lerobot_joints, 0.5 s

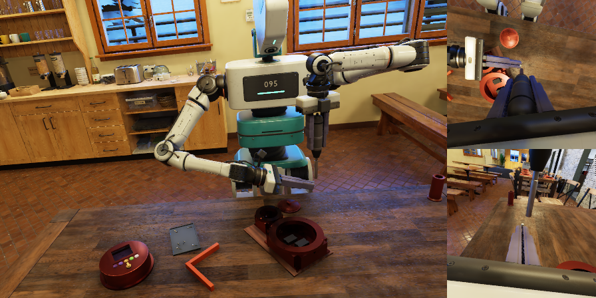R joints 37 37 -75 109 -74 24 -64, 332 105 148, 0 96 -28, 100 -1 -2, 2. L joints 111 38 -92 122 110 -91 102, 340 122 309, 0 0 -100, -31 95 0, 36. Torso joints 402. Base. Camera 1256 -121 718, -91 -7 -40, -3 99 -10
{"right_j1.pos": 36.7, "right_j2.pos": 37.5, "right_j3.pos": -75.4, "right_j4.pos": 109.4, "right_j5.pos": -74.1, "right_j6.pos": 23.6, "right_j7.pos": -64.1, "right_grip.pos": 1, "left_j1.pos": 110.8, "left_j2.pos": 38.4, "left_j3.pos": -91.6, "left_j4.pos": 122.3, "left_j5.pos": 109.9, "left_j6.pos": -90.9, "left_j7.pos": 102.2, "left_grip.pos": 28, "t1.pos": 401.8, "forward.pos": 0.0, "left.pos": 0.0, "turn_left.pos": 0.0}

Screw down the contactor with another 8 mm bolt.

{"right_j1.pos": 35.7, "right_j2.pos": 36.9, "right_j3.pos": -74.6, "right_j4.pos": 108.8, "right_j5.pos": -73.2, "right_j6.pos": 24.0, "right_j7.pos": -66.5, "right_grip.pos": 0, "left_j1.pos": 110.8, "left_j2.pos": 38.4, "left_j3.pos": -91.4, "left_j4.pos": 122.5, "left_j5.pos": 110.0, "left_j6.pos": -91.0, "left_j7.pos": 101.4, "left_grip.pos": 0, "t1.pos": 401.9, "forward.pos": -0.1, "left.pos": 0.0, "turn_left.pos": 0.0}
